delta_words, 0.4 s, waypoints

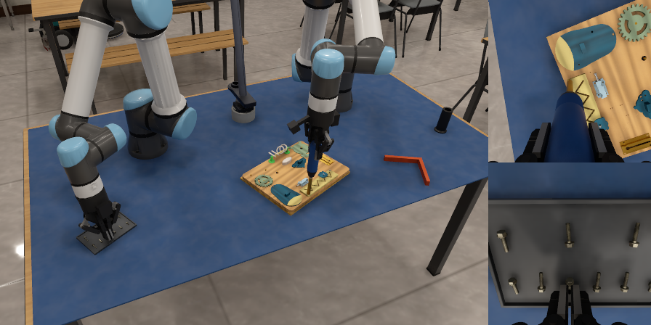R -391 895 785, 15 98 -13, 65 0 76, 2. L 215 716 952, 0 100 1, -36 -1 93, 32. Camera 925, 0 63 78, 100 -1 0

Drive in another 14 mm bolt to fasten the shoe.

R down 1 tipaway 1 close 2 L down 4 away 1 tipaway 0 close 32
